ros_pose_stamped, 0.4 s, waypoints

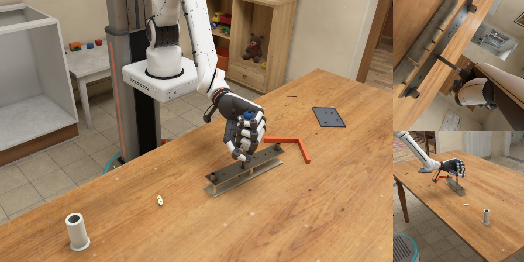R 729 -291 158, 53 -82 -20, 81 56 -14, 0, tips 49 91 145, 29 59 91, 8 55 93, -14 51 86, -32 49 81. Base. Camera 1178 -887 717, -60 58 -55, 69 72 1
pose: {position: {x: 0.7286, y: -0.2911, z: 0.1583}, orientation: {x: 0.318, y: 0.705, z: -0.342, w: 0.533}}
gripper: {position: 0.0000}
thumb: {thumb_x: 0.0494, thumb_y: 0.0915, thumb_z: 0.1453}
index: {index_x: 0.0291, index_y: 0.0587, index_z: 0.0911}
middle: {middle_x: 0.0078, middle_y: 0.0553, middle_z: 0.0926}
ring: {ring_x: -0.0138, ring_y: 0.0509, ring_z: 0.0857}
little: {little_x: -0.0315, little_y: 0.0487, little_z: 0.0807}
base: {forward: 0.0000, left: 0.0000, turn_left: 0.000}

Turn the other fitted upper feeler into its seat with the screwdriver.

pose: {position: {x: 0.7231, y: -0.2995, z: 0.1582}, orientation: {x: 0.317, y: 0.705, z: -0.342, w: 0.534}}
thumb: {thumb_x: 0.0490, thumb_y: 0.0922, thumb_z: 0.1449}
index: {index_x: 0.0301, index_y: 0.0657, index_z: 0.0831}
middle: {middle_x: 0.0074, middle_y: 0.0642, middle_z: 0.0855}
ring: {ring_x: -0.0147, ring_y: 0.0597, ring_z: 0.0794}
little: {little_x: -0.0325, little_y: 0.0577, little_z: 0.0709}
base: {forward: 0.0000, left: 0.0001, turn_left: 0.000}
